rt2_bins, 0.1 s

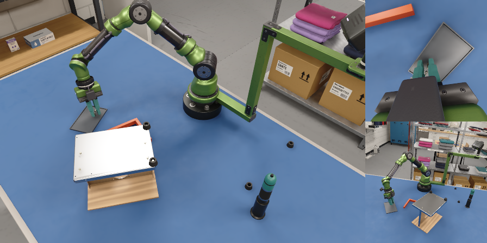R 365 -270 24, 6 24 -97, 97 -24 0, 15. Camera 737 625 913, -49 -49 -72, -72 70 1

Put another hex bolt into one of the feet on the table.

0 128 127 127 127 129 128 255
